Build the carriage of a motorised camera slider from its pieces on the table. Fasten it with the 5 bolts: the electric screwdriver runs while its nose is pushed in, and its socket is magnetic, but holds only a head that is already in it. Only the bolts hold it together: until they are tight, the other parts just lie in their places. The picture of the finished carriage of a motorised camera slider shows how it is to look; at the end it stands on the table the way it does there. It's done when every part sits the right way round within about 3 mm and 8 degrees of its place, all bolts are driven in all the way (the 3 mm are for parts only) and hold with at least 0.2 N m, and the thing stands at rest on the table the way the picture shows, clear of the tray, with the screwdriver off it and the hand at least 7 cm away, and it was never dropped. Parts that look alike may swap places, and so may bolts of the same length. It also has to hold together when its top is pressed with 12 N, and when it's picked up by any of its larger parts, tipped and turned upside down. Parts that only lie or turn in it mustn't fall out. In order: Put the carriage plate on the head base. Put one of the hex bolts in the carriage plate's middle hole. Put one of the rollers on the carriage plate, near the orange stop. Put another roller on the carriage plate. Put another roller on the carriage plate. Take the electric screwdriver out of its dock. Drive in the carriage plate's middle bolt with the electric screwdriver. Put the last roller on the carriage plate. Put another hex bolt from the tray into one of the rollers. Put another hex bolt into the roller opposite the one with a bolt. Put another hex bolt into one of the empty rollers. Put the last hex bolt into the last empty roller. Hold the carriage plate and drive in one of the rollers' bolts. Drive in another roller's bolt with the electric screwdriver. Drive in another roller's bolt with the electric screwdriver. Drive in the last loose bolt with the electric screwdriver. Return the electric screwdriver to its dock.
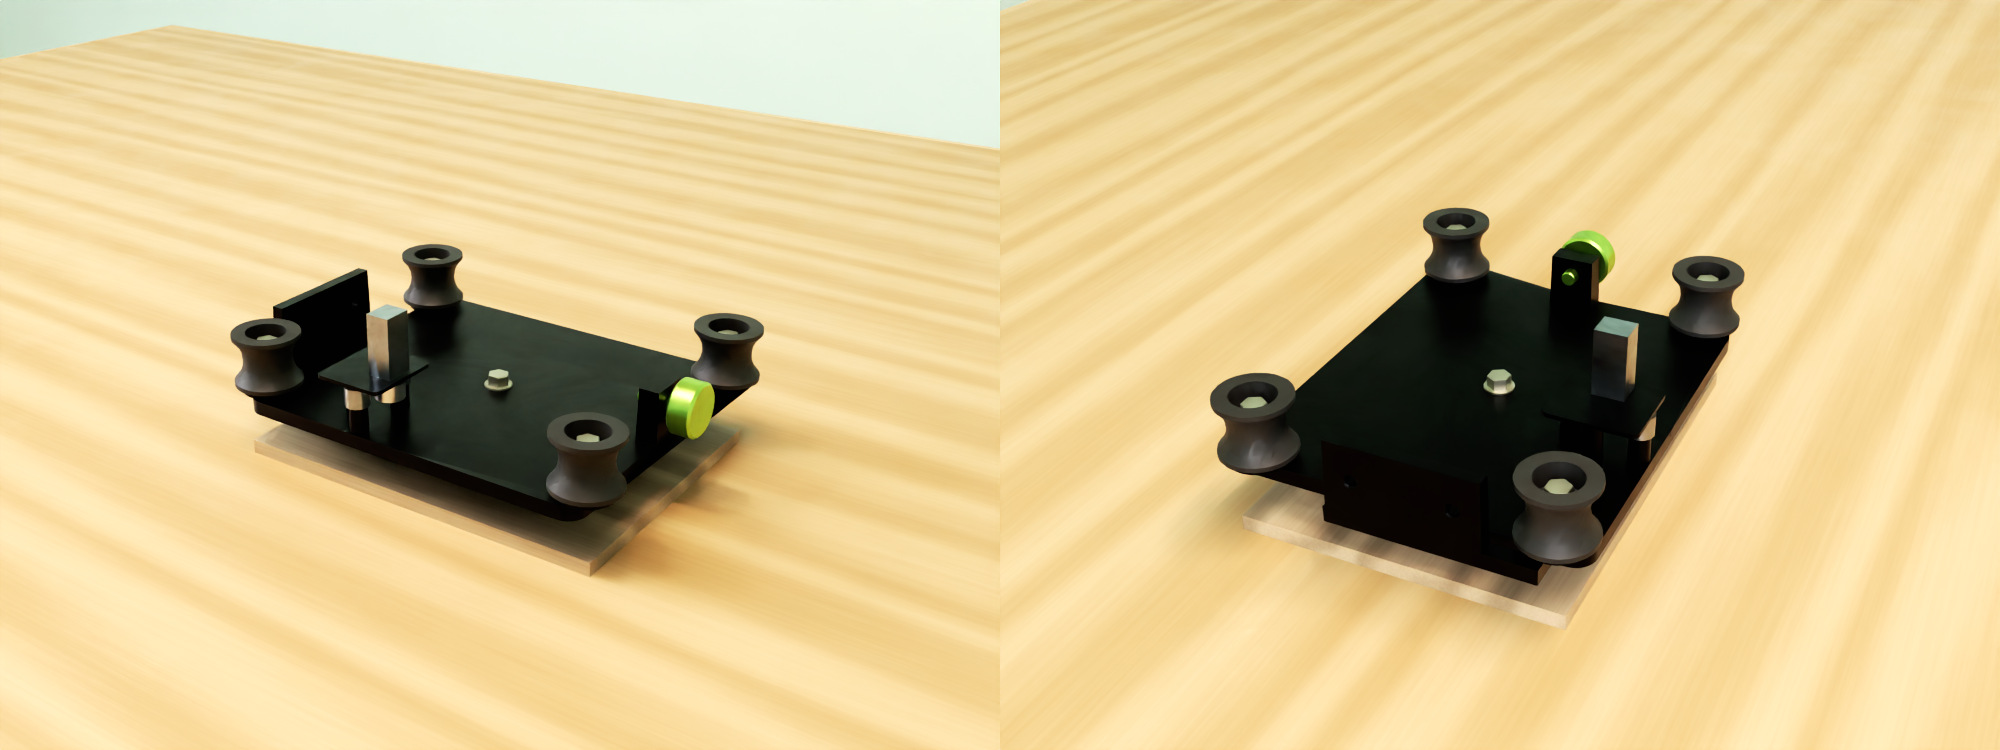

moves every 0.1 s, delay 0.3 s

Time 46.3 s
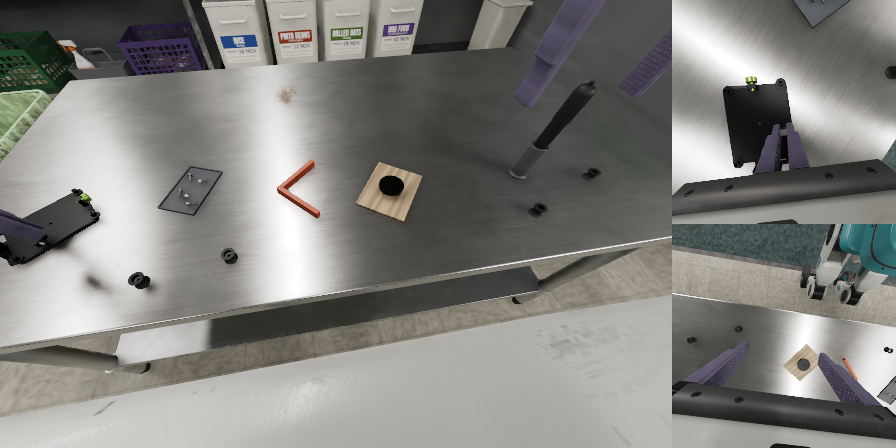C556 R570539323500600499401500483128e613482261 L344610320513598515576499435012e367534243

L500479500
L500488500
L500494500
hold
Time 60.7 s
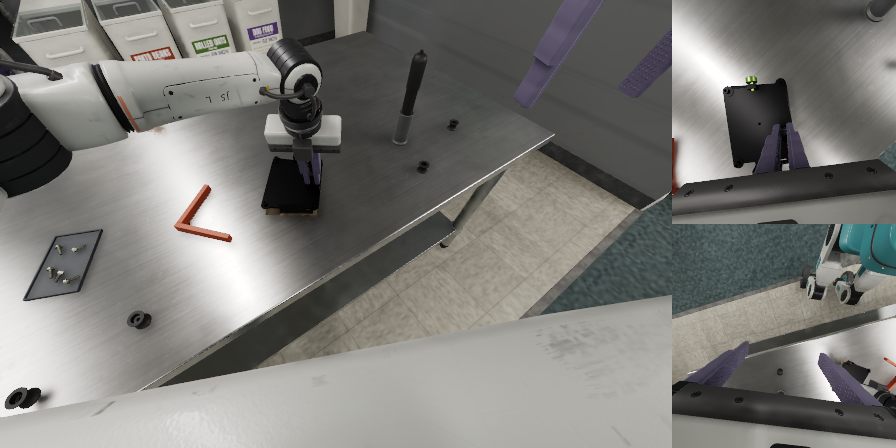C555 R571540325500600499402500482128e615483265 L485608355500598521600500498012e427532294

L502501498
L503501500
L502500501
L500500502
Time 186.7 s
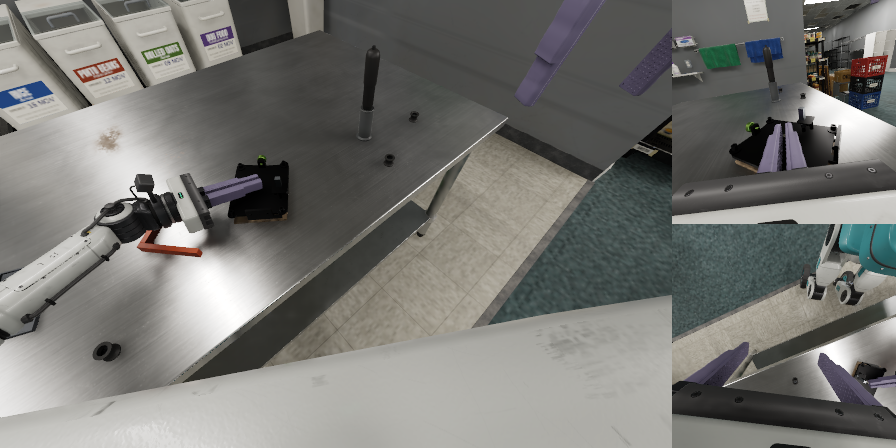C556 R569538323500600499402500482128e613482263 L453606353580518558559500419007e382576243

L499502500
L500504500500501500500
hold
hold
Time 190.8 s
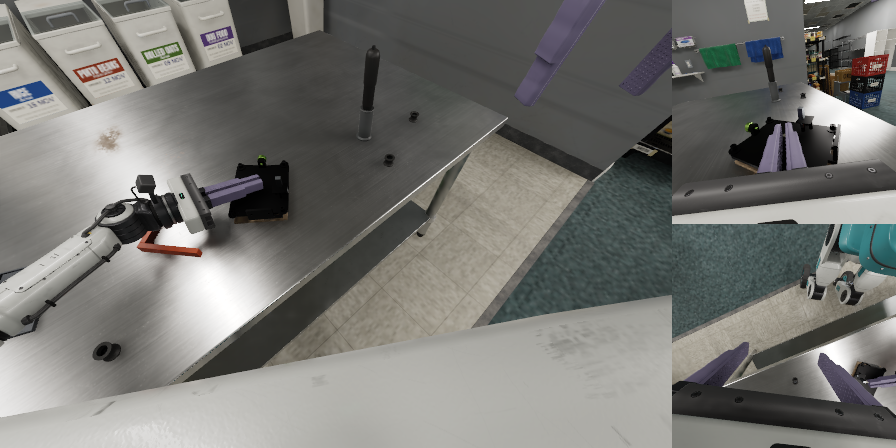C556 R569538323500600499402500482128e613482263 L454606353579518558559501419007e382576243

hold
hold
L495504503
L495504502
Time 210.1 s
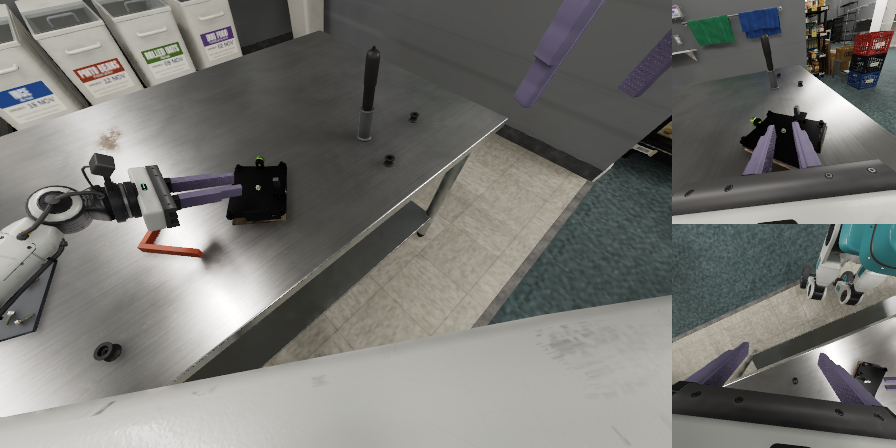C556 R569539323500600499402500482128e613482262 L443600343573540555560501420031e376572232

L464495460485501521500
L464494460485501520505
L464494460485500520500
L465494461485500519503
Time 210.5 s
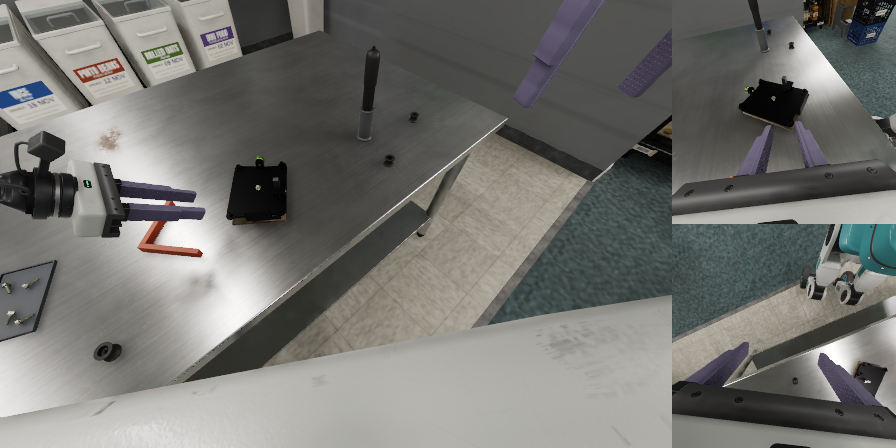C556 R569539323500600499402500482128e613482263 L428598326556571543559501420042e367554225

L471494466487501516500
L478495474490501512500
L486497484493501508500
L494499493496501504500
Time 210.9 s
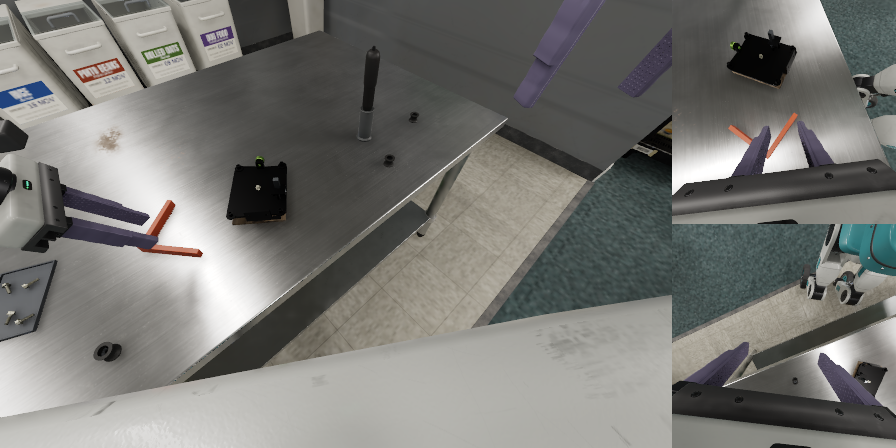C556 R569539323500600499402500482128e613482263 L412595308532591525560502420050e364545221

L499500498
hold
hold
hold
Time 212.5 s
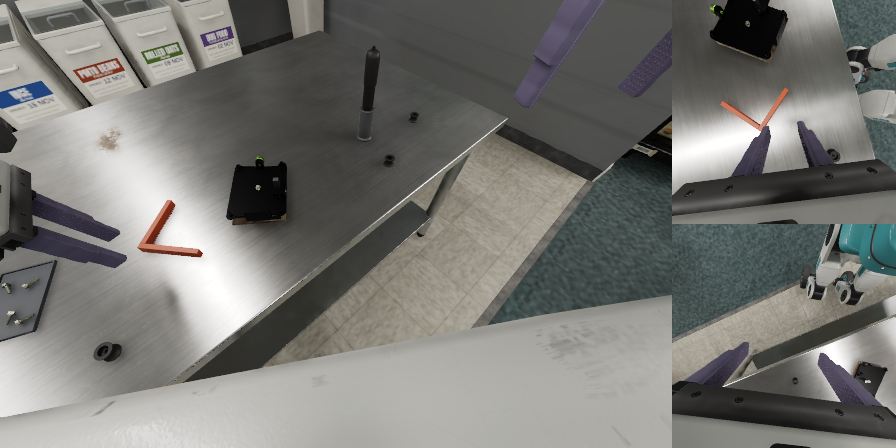C556 R569539323500600499401500483128e613482263 L406594300520597515559501419050e364543222

R534500510505524507500e518516484
R539503510504527508500
R542507510503530510500
R544514510502533511500
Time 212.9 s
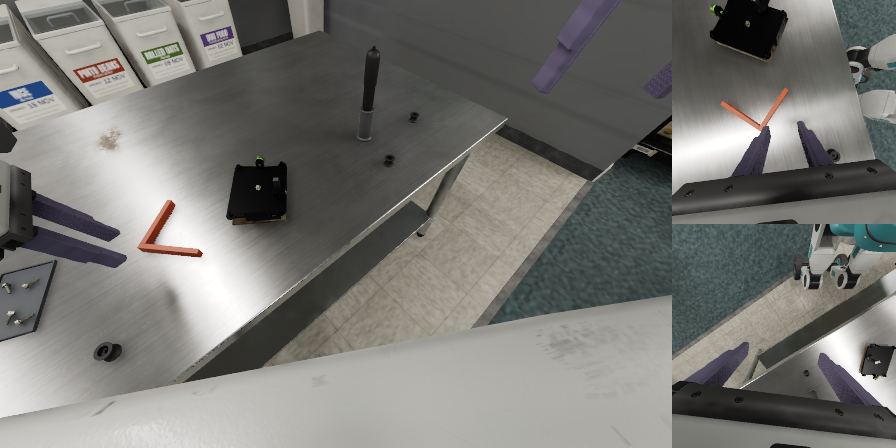C556 R578538326495600504400495503128e618487259 L406594301520597515559500419050e364543222

R543521510501534513500e520536487
R539528510499535514500
R532534512496534515500e515543497
R524541515494532515500e511546505
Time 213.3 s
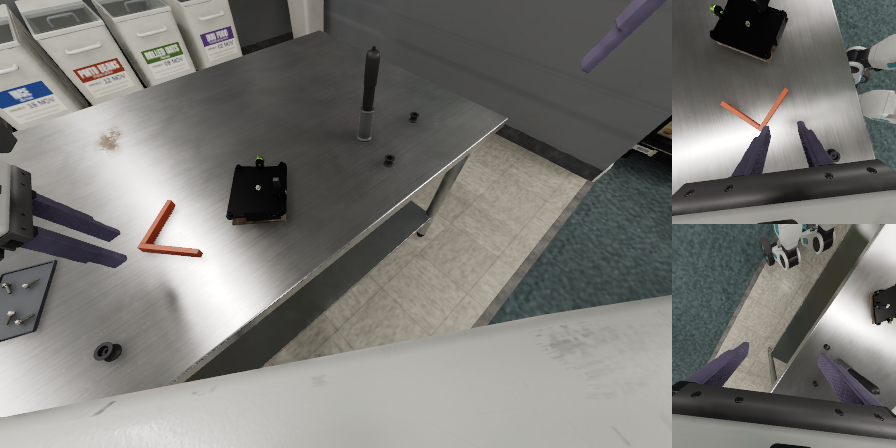C556 R596541331483598513414479546128e628499252 L406594301520597515559500419050e364543222

R514546518492530515500e507546511
R502547520490528514500e503545517
R491547524489525513500e498542523
R481545526489522511500e493538527 Le500498499
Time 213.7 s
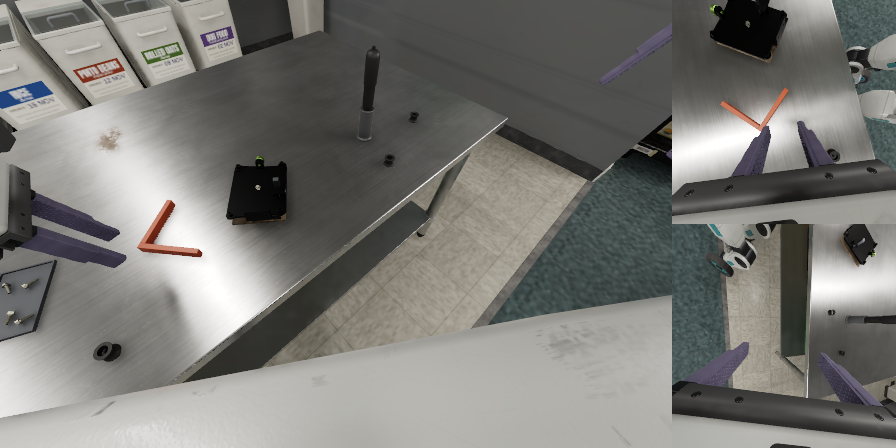C556 R611558337468592521460467585128e635523252 L406594301520597515559501419050e364544222

R473540528489519508500e489531531
R467533529489516505500e486525534
R464526528490514504500e484518534 Le499500500
R464520527492512502500e483512532
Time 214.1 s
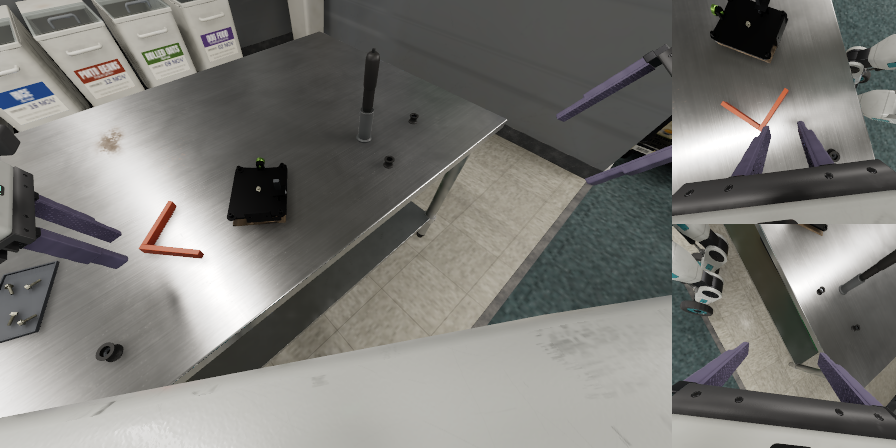C556 R612579344458589520496477597128e637539258 L409596301520597515558501418050e367545222

R466515524493510500500
R469511521494508498500e483504527
R472507518496507498500
R478503516498506498500e487498517
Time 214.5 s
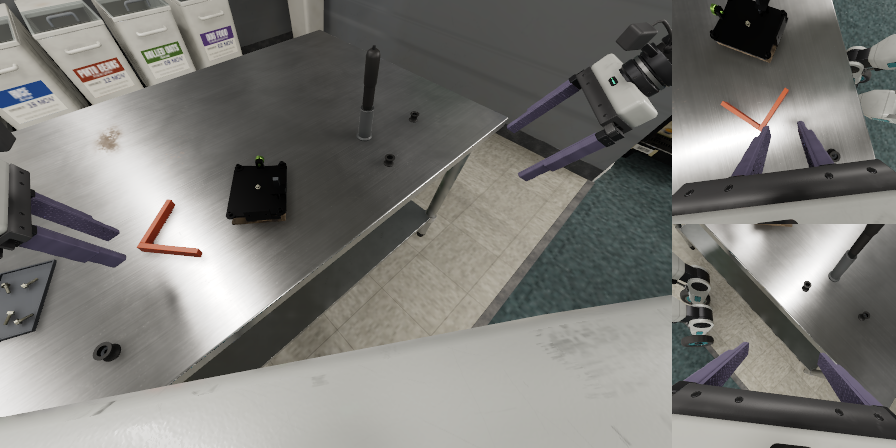C556 R592588357456589514517493598128e626545275 L406593300520597515559501419050e364543222

R483502512498504498500 L500499500
R489501508499503498500
R494501504
hold
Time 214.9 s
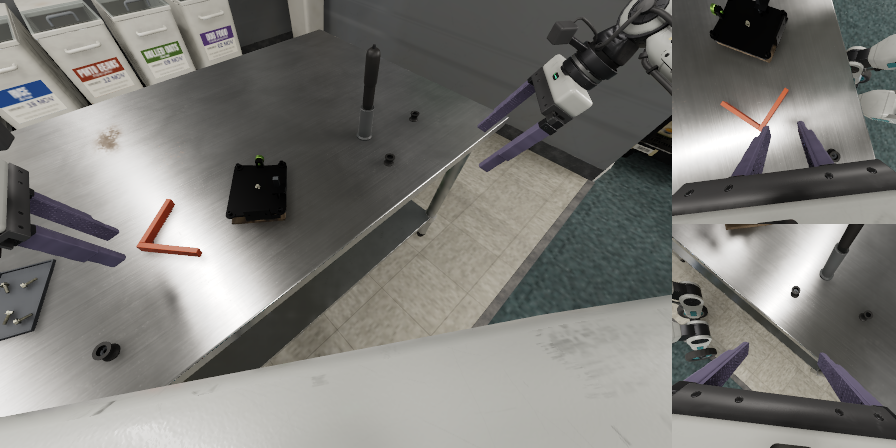C556 R580591365460591512528500596128e619546285 L406593300520597515559500419050e364542222

hold
hold
hold
hold
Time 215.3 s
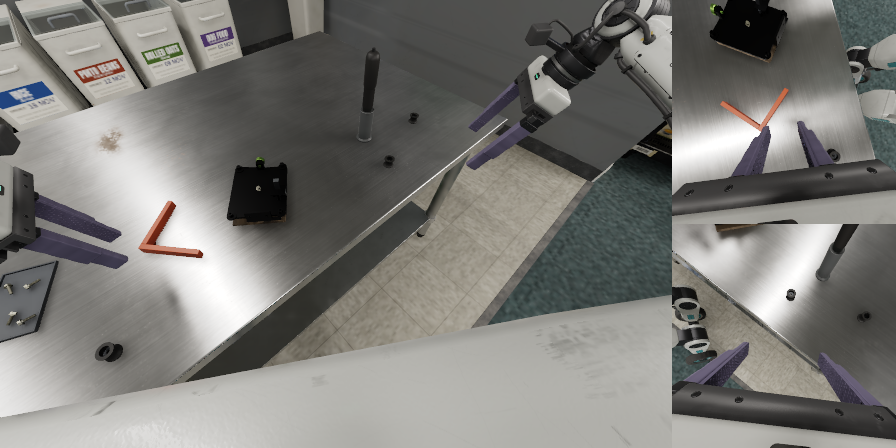C556 R577593368462592512531500595128e617547288 L406594300520597515559500419050e364543221

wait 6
R498501500
R496501501500500500491
R488503504
R479504507500500500477
R467507511
R459508515500500500485
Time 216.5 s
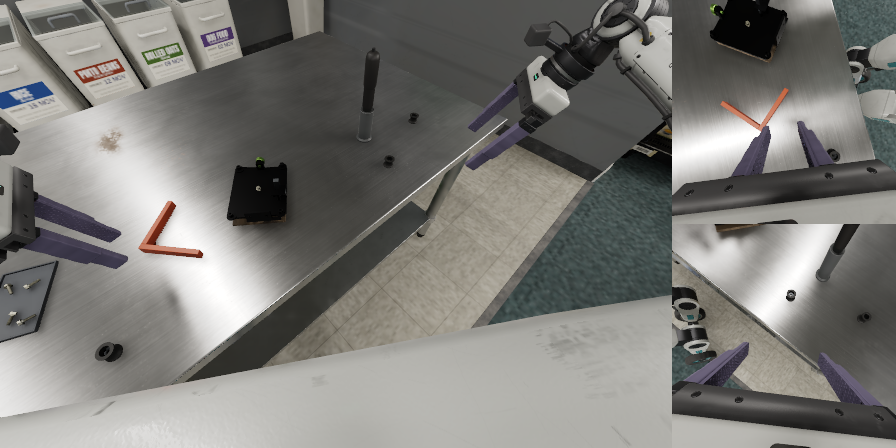C556 R576594368462592512530500595128e616548289 L406594300520597515559501419050e364543221

R454510517
R453510517500500501486
R453511516
R454511516501500500491
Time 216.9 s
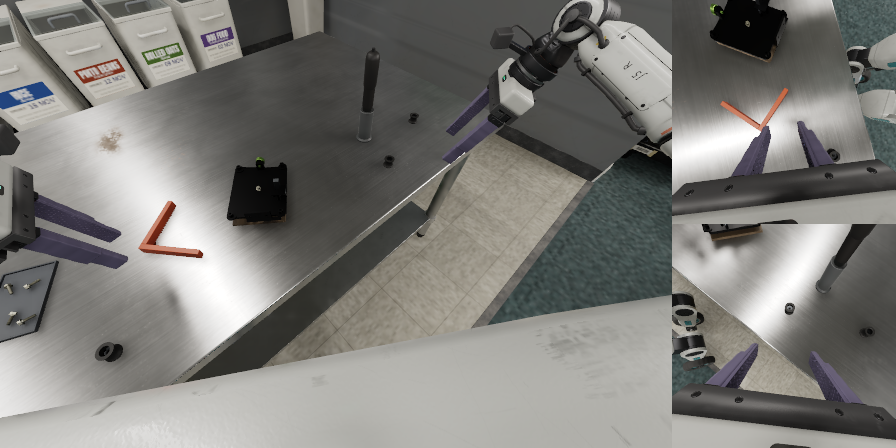C556 R563596372462592512530500595090e610549295 L406594301520597515559501419050e364543221

R460513514
R469515512
R481516507
R491515504
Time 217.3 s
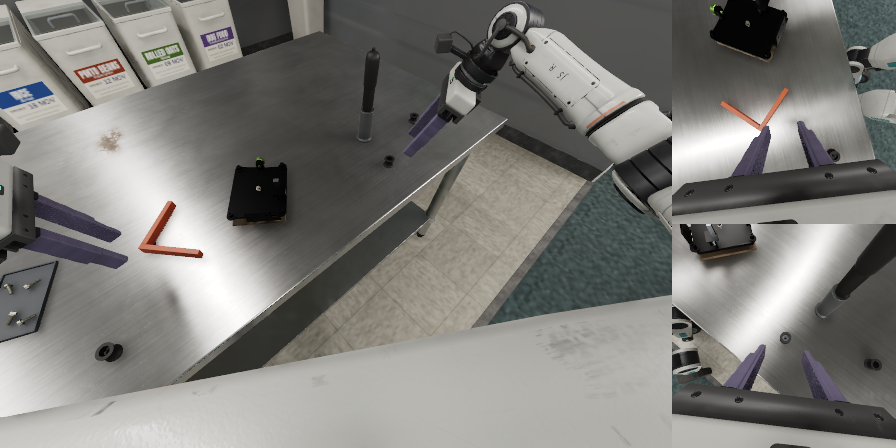C556 R542601379462592511530501595067e596552303 L406594300520597515559501419050e364543221

R497510501
R500505500500500500503
hold
hold
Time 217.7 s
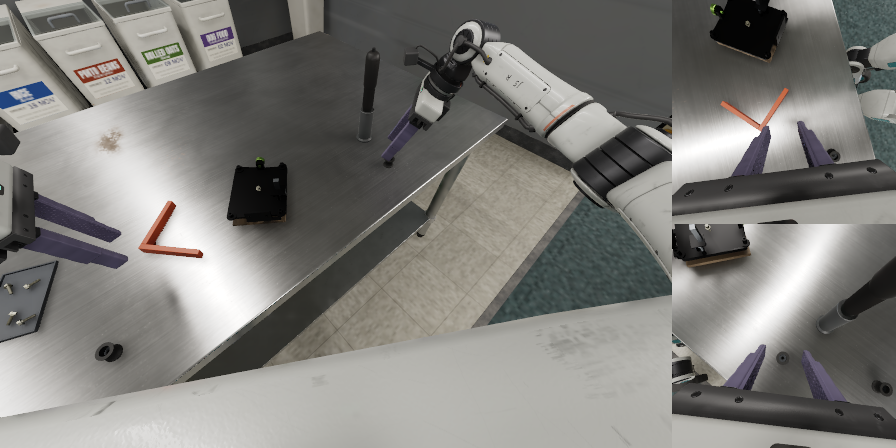C556 R533608383462592512530500595067e588554307 L406594300520597515559501419050e364543221

R499500500500500500496
hold
R500500500
R500500500500500500506
hold
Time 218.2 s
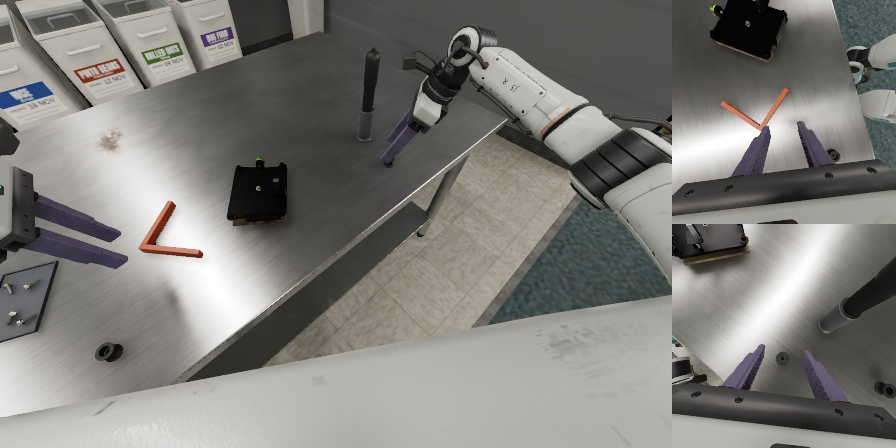C556 R533609383462592512530500595070e588554307 L406594300520597515559501419050e364543221

R500500500
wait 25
R500500500500500500495
R501501500
R502503499500500500481
R503508499
R503513499
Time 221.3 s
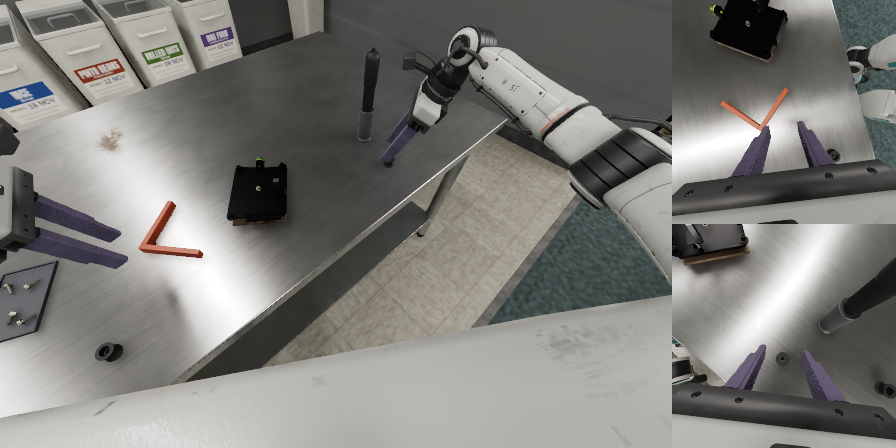C556 R533609383462592512530501595066e588554307 L406594300520597515559500419050e364543221

R502517500
R501516500
R500513500
R500509500500500500503
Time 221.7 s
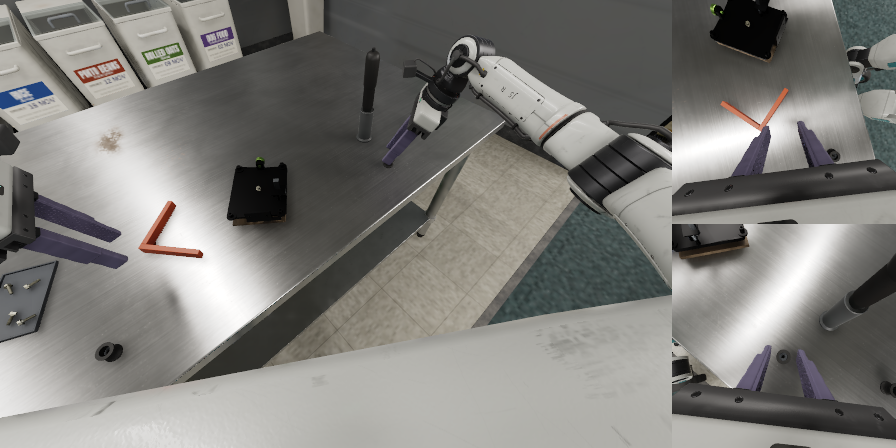C556 R534613382462592511530501595047e588556306 L406594301520597515559500419050e364543221

R500505500
hold
hold
R500500500500500500460
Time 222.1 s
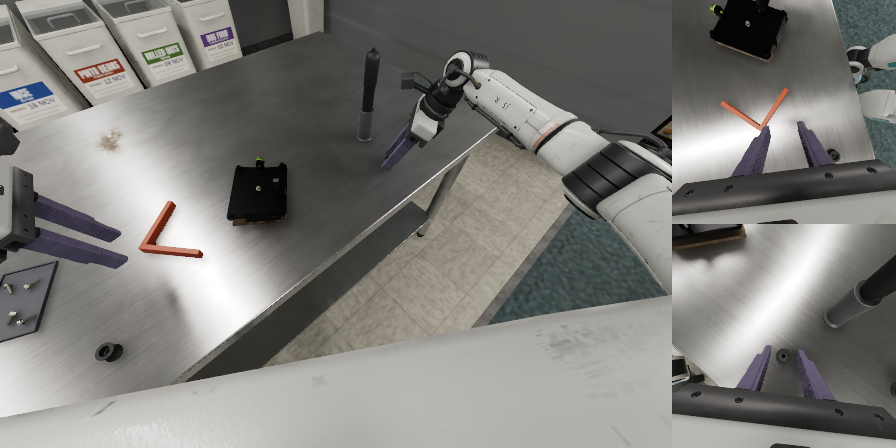C556 R534618382462592511530501595049e588558305 L406594300520597515559500419050e364543221

R500500500500500500460
R500500500500500500460
hold
R500500500500500500460
R500500500500500500490
R500500500500500500490
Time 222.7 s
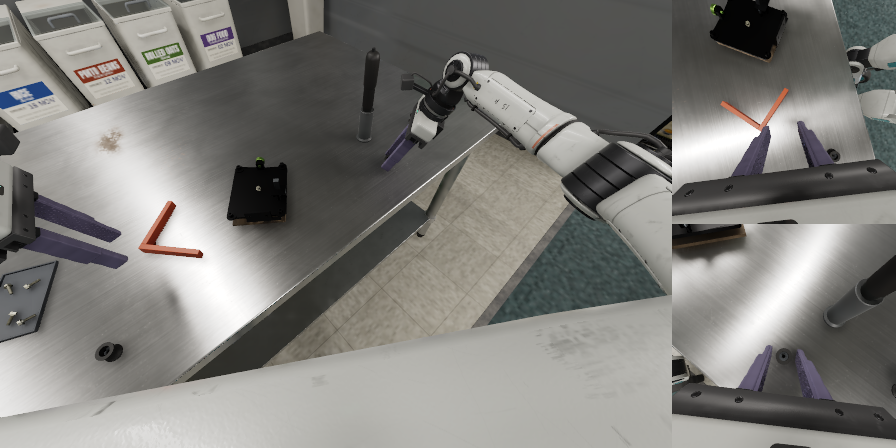C556 R534619382462592511530501595033e588558305 L406594300520597515559500419050e364543221

R500500500500500500490
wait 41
R500499500
hold
R500494500
R500488500
R500478500
R500468499
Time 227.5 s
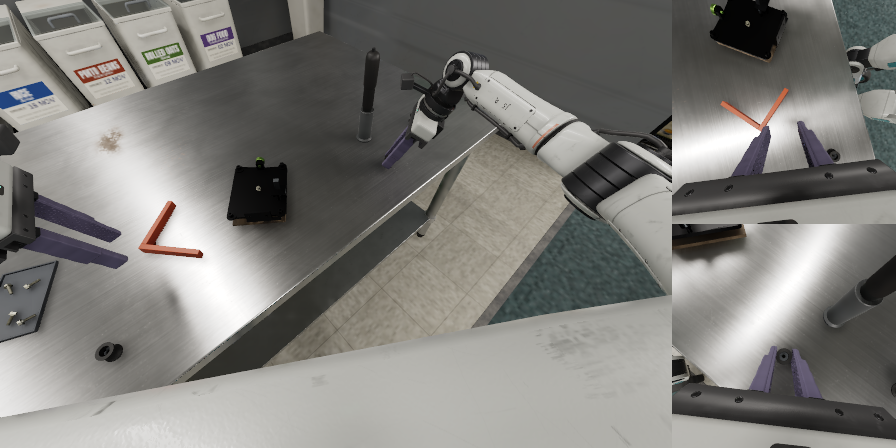C556 R534618382462592511530501595027e588558305 L406594300520597515559500419050e364543221

R500460499
R500456500
R499455500
R499455500
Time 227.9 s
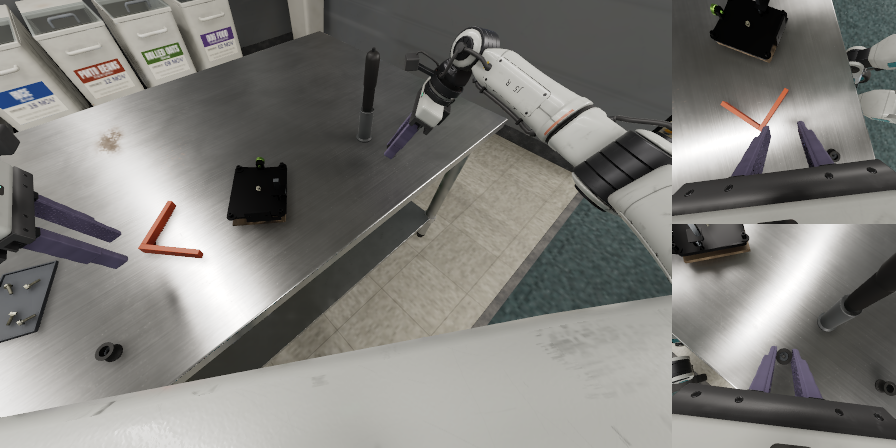C556 R534607382462592512530500595027e589554306 L406594300520597515559500419050e364543221

R499461500
R500471500
R500483500
R500492501
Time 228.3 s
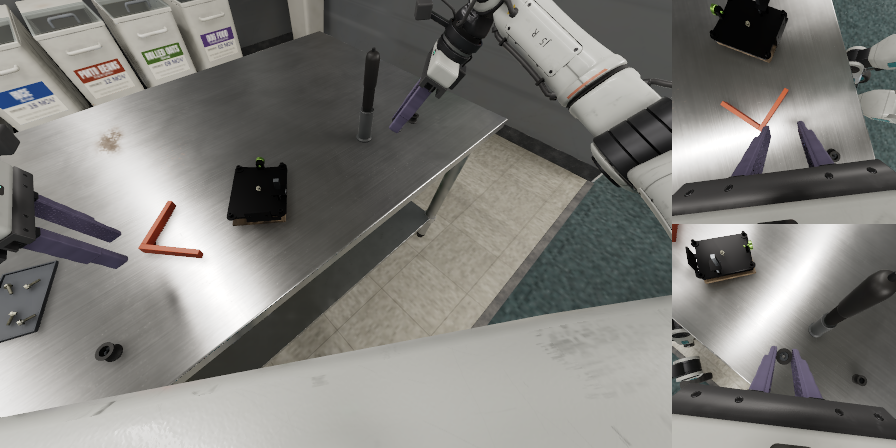C556 R534587382462592512530500595027e589546308 L406594300520597515559500419050e364543221

hold
R500500500
hold
hold
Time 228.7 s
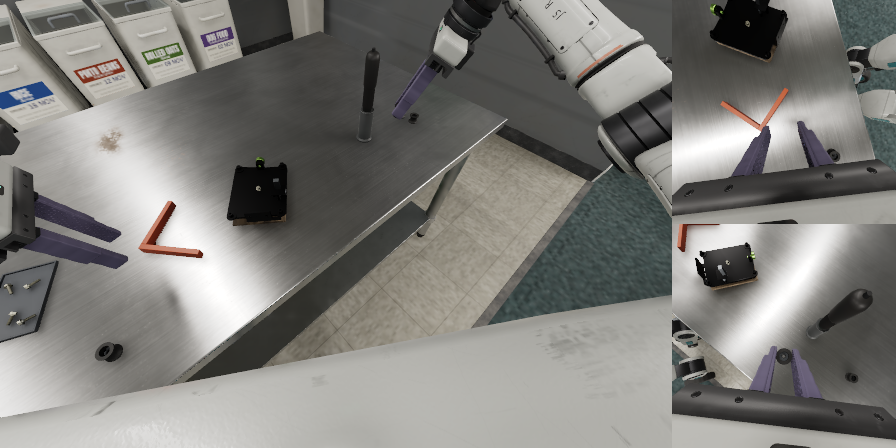C556 R534581382462592511530501595027e588541309 L406594301520597515559500419050e364543221

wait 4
B500500501
R497500501 L498500498500499500500 B500500508
R489500502500498500500 L494500493500498500500 B500500520
R478499503500496500500 L489500487500496500500 B500500533
R470499504501495500500 L486500484500495500500 B500500544
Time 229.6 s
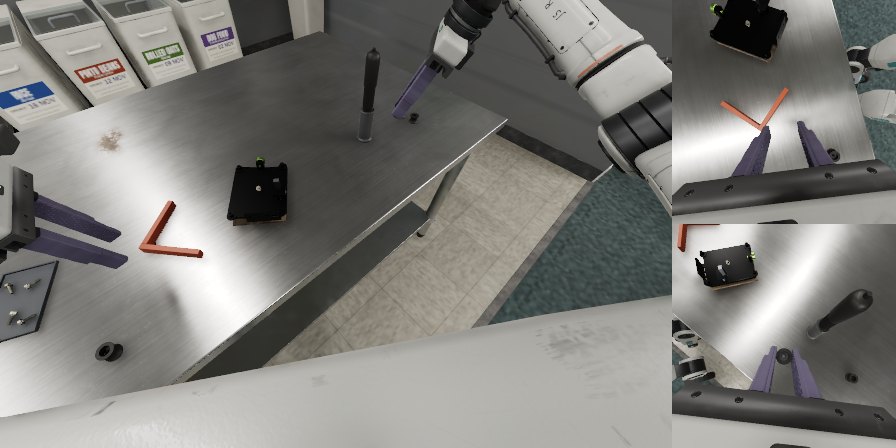C556 R532581383461592511529501596027e587541310 L405594299520597515560501420050e364543220

R470500504501495500500 L486500482500495500500 B500500553
R472500504500496499500 L487500483500496500500 B500500562
R475499503500496500500 L488500485500496500500 B500500569
R478500502501497500500 L490500487500496499500 B500500573
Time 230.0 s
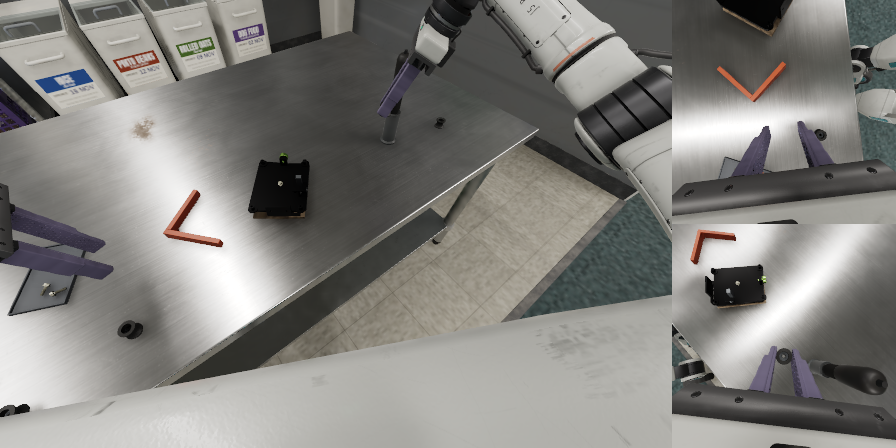C556 R523583385460591509523501597027e583542313 L401596295518597516565501424050e365540216

R484500501501497500500 L493500489e503490486 B500500575
R490499501 L496500493500499500500 B500500576
R495499501 L498500497500499500500 B500500575
R500499500 L500499500 B500500571
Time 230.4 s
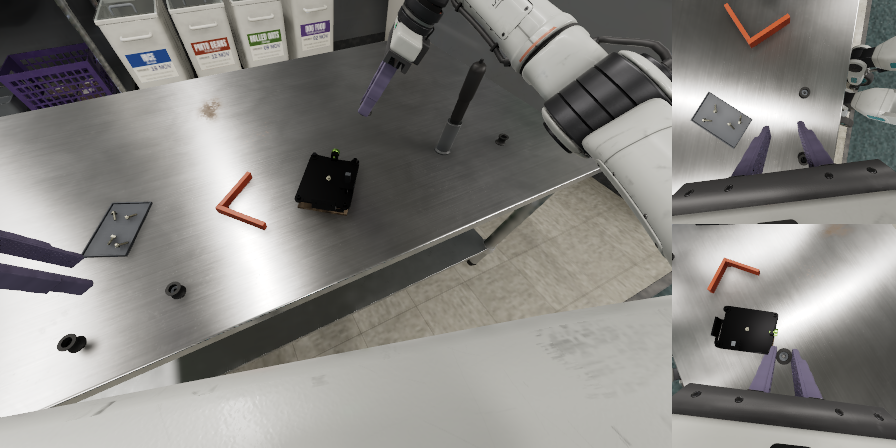C556 R509581387460592506517501599027e571537316 L394594288518597518570500428050e363528207

R506500499501501500500 L502500503500501501500 B500500565
R512501499500502500500 L505500507500502501500 B500500557
R518501499500503501500 L508500511500503500500 B500500547
R522500498500504501500 L510500514499504500500 B500500536
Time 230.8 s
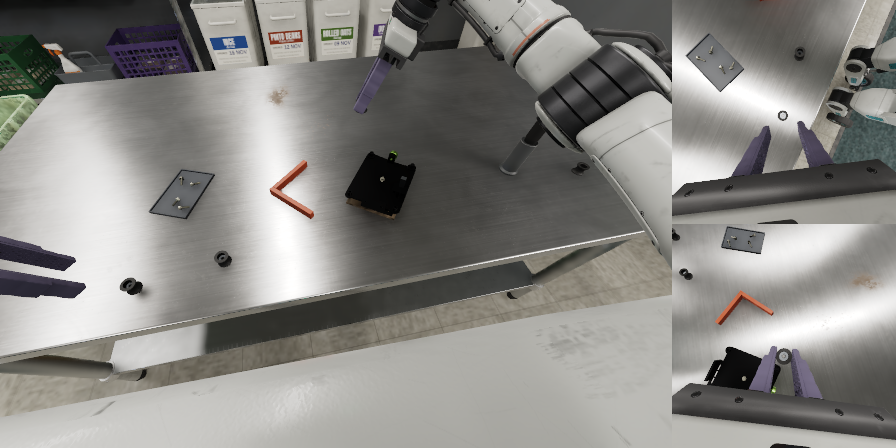C556 R509578385461592505514500599027e569535317 L396592284517597519571501430050e368525197

R527500498500504501500 L512500516499504500500 B500500525
R529500497499504500500 L514500517500505500500e499519526 B500500513
R530501495499505500500 L514500518500505500500
R527500495500505500500 L513500516500504501500
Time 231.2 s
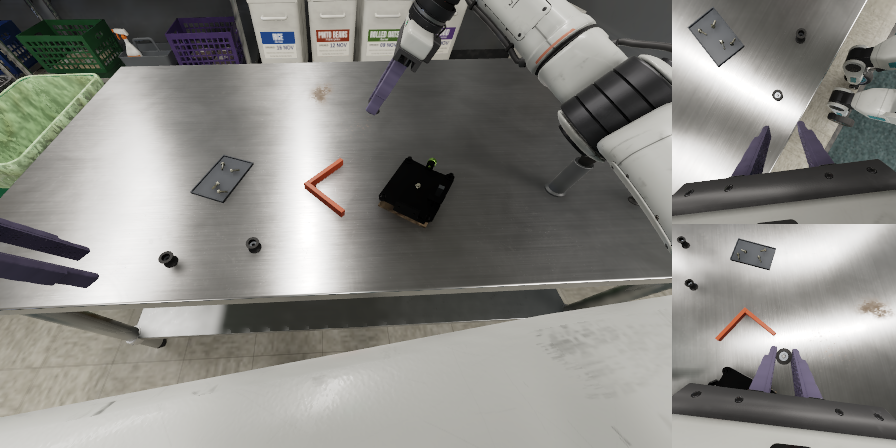C556 R522581382461591509523500597027e578540310 L400595291519597516564500423050e364534208

R519500497500503500500 L510500510500503500500
R508500498 L505500505
R502500499
R502500500 L501500501
